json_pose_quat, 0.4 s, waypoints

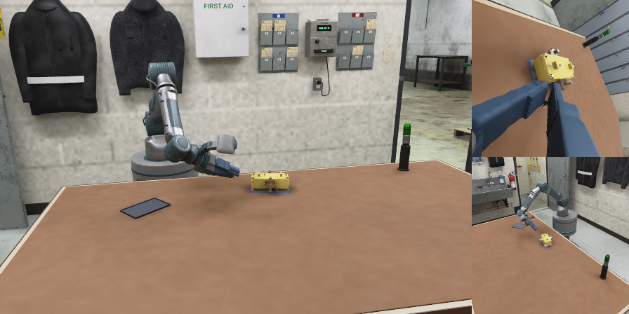R 371 537 90, -63 61 -48, 31 76 57, 6. Base. Camera 1638 1038 550, -89 -35 -28, -36 93 -2
{"arm": {"position": [0.371, 0.537, 0.090], "rotation": [0.376, -0.028, -0.860, -0.343], "gripper": 0.006}, "base": [0.000, 0.000, 0.000]}

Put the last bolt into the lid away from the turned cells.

{"arm": {"position": [0.317, 0.610, 0.100], "rotation": [0.404, -0.338, -0.742, -0.415], "gripper": 0.000}}
